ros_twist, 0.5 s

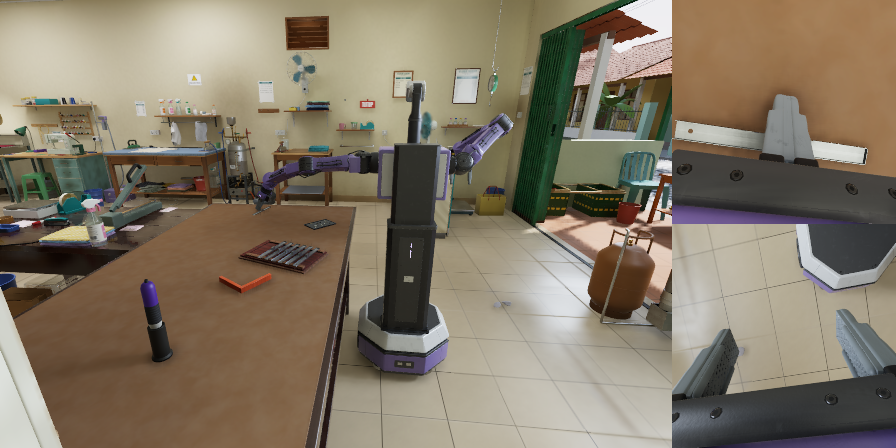R 373 -329 176, -43 0 -90, 0 100 0, 94. L 246 898 18, 12 48 -87, 97 -23 0, 0. Base. Camera -1636 185 581, 94 11 -33, 12 -99 0

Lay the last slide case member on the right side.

right_twist: {linear: {x: 0.000, y: 0.000, z: 0.000}, angular: {x: 0.00, y: 0.00, z: 0.00}}
right_gripper: {position: 0.094}
left_twist: {linear: {x: -0.004, y: -0.015, z: -0.001}, angular: {x: 0.00, y: 0.00, z: 0.00}}
left_gripper: {position: 0.000}
cmd_vel: {linear: {x: 0.000, y: 0.000}, angular: {z: 0.000}}
